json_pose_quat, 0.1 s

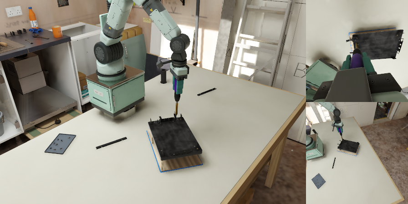R 397 37 254, -4 -1 -100, 85 -52 -3, 34. Camera 1074 -875 838, -59 64 -50, 75 66 -3
{"arm": {"position": [0.397, 0.037, 0.254], "rotation": [0.006, -0.872, -0.489, 0.019], "gripper": 0.034}}

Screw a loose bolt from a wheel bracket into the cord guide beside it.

{"arm": {"position": [0.392, 0.026, 0.259], "rotation": [-0.001, -0.872, -0.489, 0.004], "gripper": 0.025}}
